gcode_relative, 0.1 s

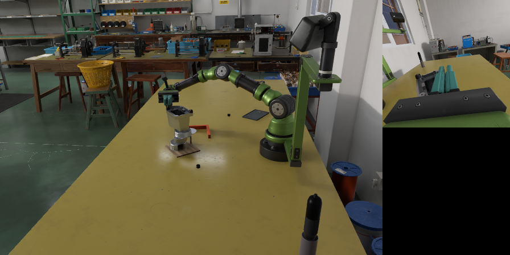R 494 -8 227, -17 98 6, 99 17 0, 6. Camera 173 1244 648, 16 -91 -39, -99 -16 -4

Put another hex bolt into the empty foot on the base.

G91 G1 X0.0 Y0.0 Z0.0 A0.0 B0.0 C0.0 S0.0
